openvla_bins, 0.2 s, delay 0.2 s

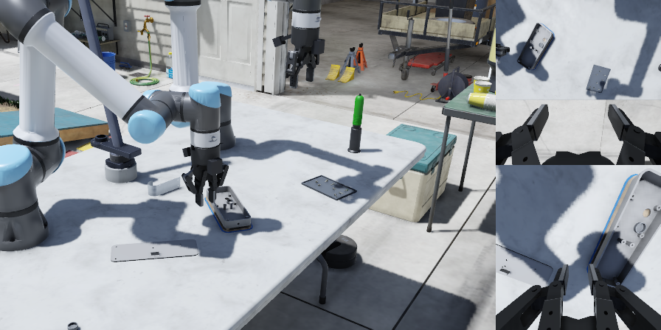R -111 81 1480, -2 92 40, 80 -23 56, 31. L 151 -237 1562, -3 92 40, 56 -32 76, 85. Camera 758, 2 -92 -40

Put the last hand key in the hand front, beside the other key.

121 134 113 128 156 140 91 128 128 128 128 128 128 255
